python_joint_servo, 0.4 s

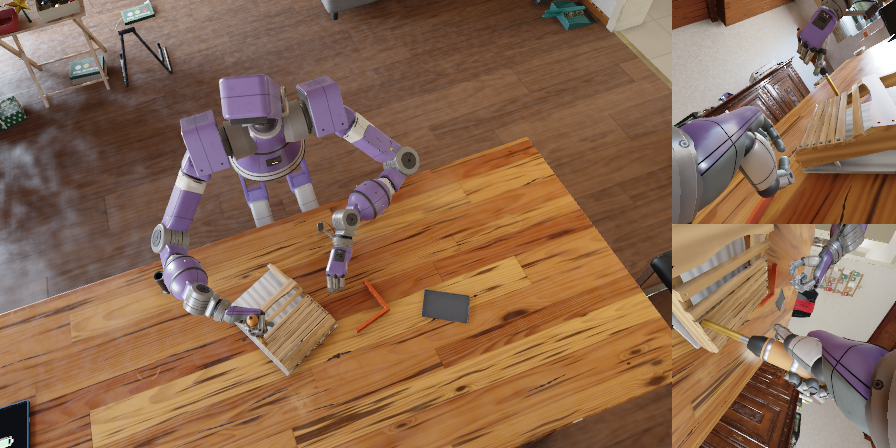R joints 55 42 -17 94 90 -50 -122, 632 -208 962, 92 15 -37, -18 98 -6, 0, tips 66 96 78, 21 32 75, 5 28 62, -11 28 52. L joints 58 45 -60 122 4 -46 51, 499 41 866, 39 -22 -89, -77 45 -45, 2, tips 18 -34 106, 18 -60 108, 7 -43 74, -10 -40 66. Torso joints 419. Base. Camera 1224 -98 2397, -52 12 -84, 34 94 -7
right.servo_j([0.956, 0.726, -0.295, 1.633, 1.569, -0.868, -2.129])
right.gripper.move(0.000)
right.move_thumb(0.066, 0.096, 0.078)
right.move_index(0.021, 0.032, 0.075)
right.move_middle(0.005, 0.028, 0.062)
right.move_ring(-0.011, 0.028, 0.052)
left.servo_j([1.018, 0.782, -1.052, 2.128, 0.073, -0.796, 0.890])
left.gripper.move(0.002)
left.move_thumb(0.018, -0.034, 0.106)
left.move_index(0.018, -0.060, 0.108)
left.move_middle(0.007, -0.043, 0.074)
left.move_ring(-0.010, -0.040, 0.066)
torso.move(0.419)
base.move(0.000, 0.000, 0.000)

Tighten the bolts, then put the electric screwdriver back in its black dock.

right.servo_j([0.956, 0.727, -0.295, 1.633, 1.570, -0.868, -2.129])
right.move_thumb(0.064, 0.095, 0.080)
right.move_index(0.021, 0.031, 0.069)
right.move_middle(0.006, 0.030, 0.059)
right.move_ring(-0.011, 0.030, 0.050)
left.move_index(0.018, -0.059, 0.108)
left.move_middle(0.006, -0.043, 0.074)
left.move_ring(-0.010, -0.040, 0.065)
